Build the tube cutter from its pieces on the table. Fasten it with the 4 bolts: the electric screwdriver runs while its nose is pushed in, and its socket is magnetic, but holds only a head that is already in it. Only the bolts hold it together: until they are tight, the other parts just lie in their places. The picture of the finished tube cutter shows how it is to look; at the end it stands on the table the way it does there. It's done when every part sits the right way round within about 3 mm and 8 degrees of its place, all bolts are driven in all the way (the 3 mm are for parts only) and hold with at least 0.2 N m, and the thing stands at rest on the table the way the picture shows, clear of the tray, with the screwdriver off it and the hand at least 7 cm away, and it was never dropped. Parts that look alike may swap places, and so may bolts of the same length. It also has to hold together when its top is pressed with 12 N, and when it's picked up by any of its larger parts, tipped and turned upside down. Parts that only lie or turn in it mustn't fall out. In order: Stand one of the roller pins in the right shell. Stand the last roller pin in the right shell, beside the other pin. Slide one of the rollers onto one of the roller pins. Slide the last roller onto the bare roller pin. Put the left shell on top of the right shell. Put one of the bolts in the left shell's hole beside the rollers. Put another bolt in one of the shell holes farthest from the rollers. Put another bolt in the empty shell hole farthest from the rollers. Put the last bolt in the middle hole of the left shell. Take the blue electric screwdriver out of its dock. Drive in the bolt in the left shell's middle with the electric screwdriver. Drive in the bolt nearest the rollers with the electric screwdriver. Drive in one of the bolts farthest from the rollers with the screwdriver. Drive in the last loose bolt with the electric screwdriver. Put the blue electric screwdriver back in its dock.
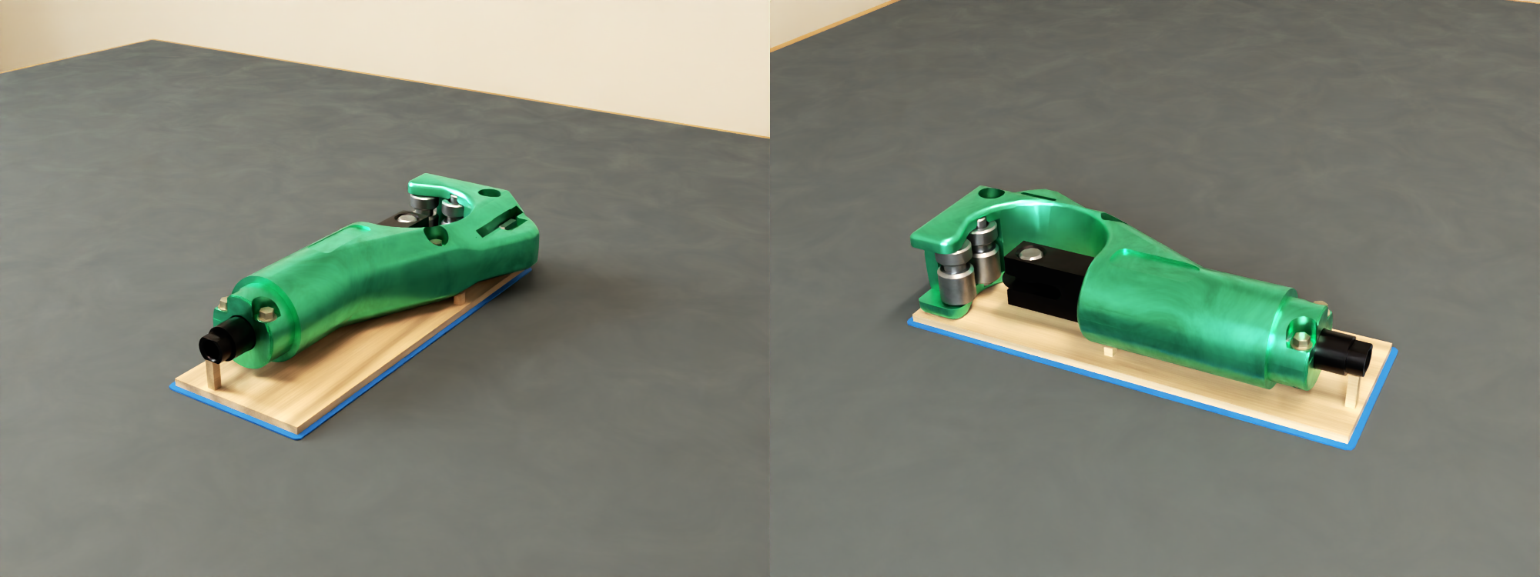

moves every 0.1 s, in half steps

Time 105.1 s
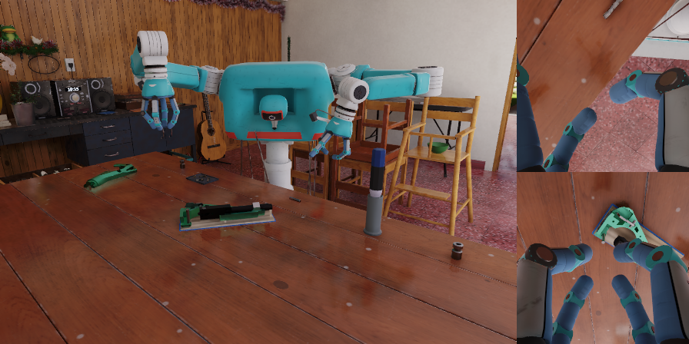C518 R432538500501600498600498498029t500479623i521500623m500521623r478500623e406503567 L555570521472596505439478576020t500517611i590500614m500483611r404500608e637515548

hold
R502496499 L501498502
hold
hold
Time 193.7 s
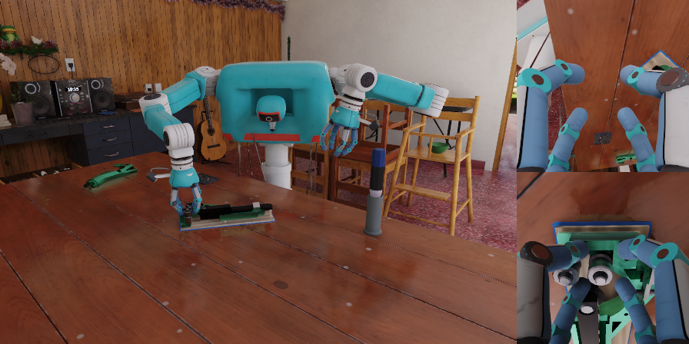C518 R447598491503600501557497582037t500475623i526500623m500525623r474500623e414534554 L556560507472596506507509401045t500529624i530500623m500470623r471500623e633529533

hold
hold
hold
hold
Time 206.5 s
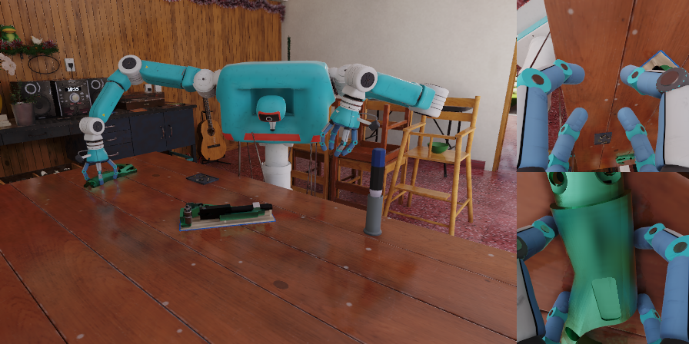C518 R339606593501600500458500591094t500448623i540500623m500556623r449500623e371503634 L556561507472596506507509401045t500529624i530500623m500470623r471500623e633529533

Ri481500495r520500498
Rt500516499i476500493m500474498r525500496
R499498502t500522497i469500489m500466496r533500493
R499496502i468500489m500466496r534501493
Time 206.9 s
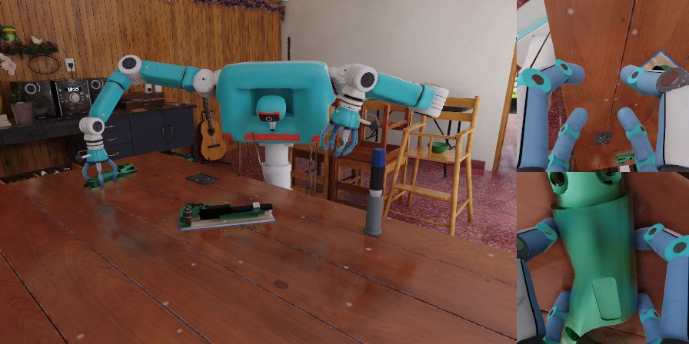C518 R339606593501600500458500591092t500449623i539500623m500555623r450500623e371503634 L556561507472596506507509401045t500529624i530500623m500470623r471500623e633529533

Ri468501489r534501493
R499494502i470501489m500466495r533501493
R499488504i470501489r533501493
R501480502t500522496i469500488m500467493r535500491
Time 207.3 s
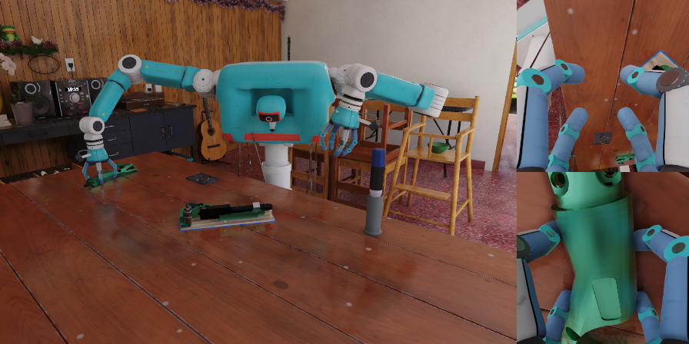C518 R339606594501600500458500591086t500452623i537500623m500552624r451500623e371503634 L556561507472596506507509401045t500529624i530500623m500470623r471500623e633529533

R502472499
R502466499
R500470500
R500478500
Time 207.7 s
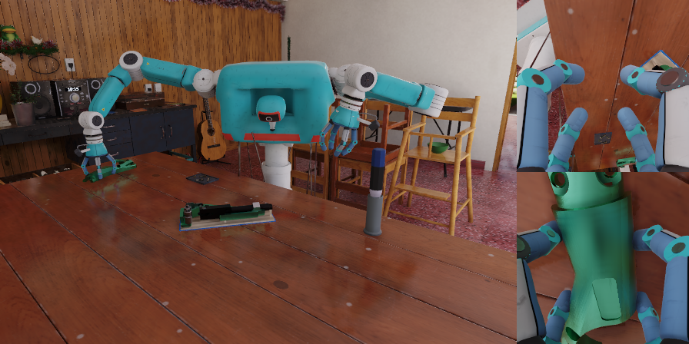C518 R339601594500600500458500591086t500452623i537500623m500552624r451500623e372499636 L556560507472596506507509401045t500529624i530500623m500470623r471500623e633529533

hold
hold
hold
R501492502504500499500
hold
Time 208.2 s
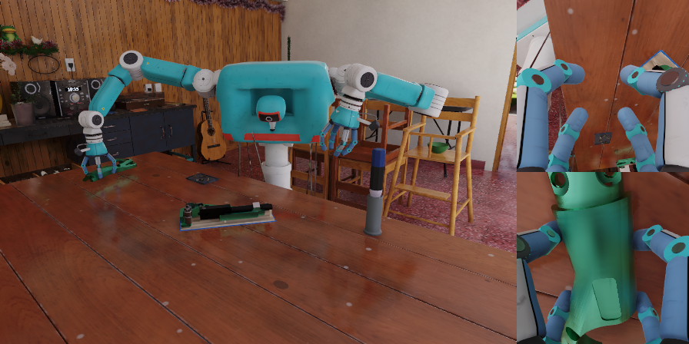C518 R339600594501600500458500591086t500452623i537500623m500552624r451500623e372499636 L556560507472596506507509401045t500529624i530500623m500470623r471500623e633529533

R500494500
hold
hold
hold
hold
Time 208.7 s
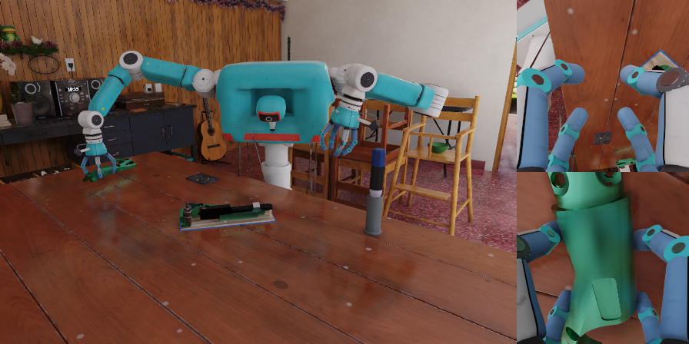C518 R339600593501600501458500591086t500452623i537500623m500552624r451500623e372499636 L556561507472596506507509401045t500529624i530500623m500470623r471500623e633529533

hold
hold
hold
hold
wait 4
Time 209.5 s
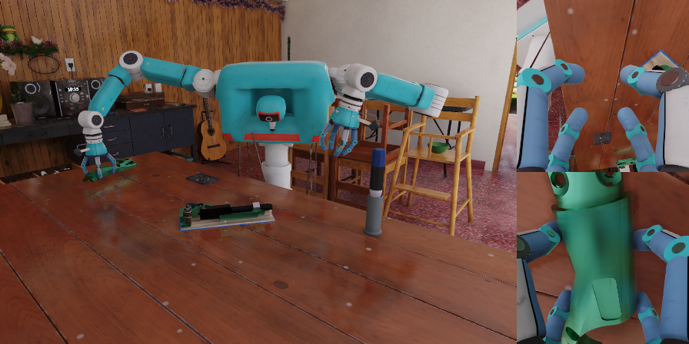C518 R339600593501600501458500591086t500452623i537500623m500552624r451500623e372499636 L556560507472596506507509401045t500529624i530500623m500470623r471500623e633529533

R501482502
R501466502
R504444499
R509426495501496498500
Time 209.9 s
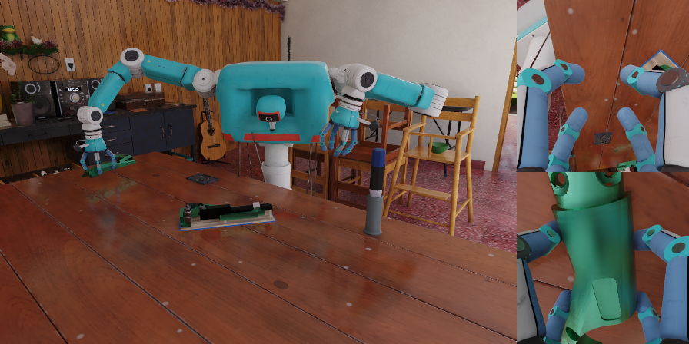C518 R339594593501600501458500591086t500453623i537500623m500552624r451500623e374495637 L556561507472596506507509401045t500529624i530500623m500470623r471500623e633529533

R523432485501490498500
R543452471502482499500
R563474459502476499500
R575488451502472499500
